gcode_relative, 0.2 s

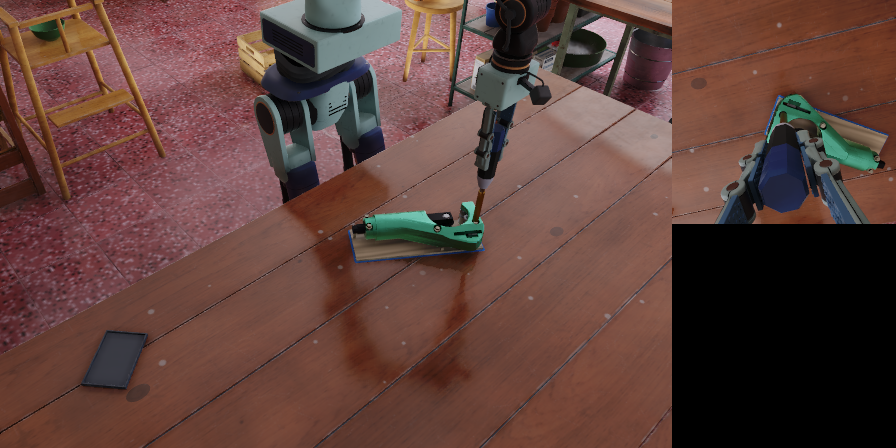R 554 -63 234, 0 0 -100, 3 -100 0, 31. Base. Camera 1040 -878 880, -55 49 -68, 66 75 0

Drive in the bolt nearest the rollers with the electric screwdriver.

G91 G1 X1.6 Y1.5 Z-3.3 A0.0 B0.0 C0.0 S0.4
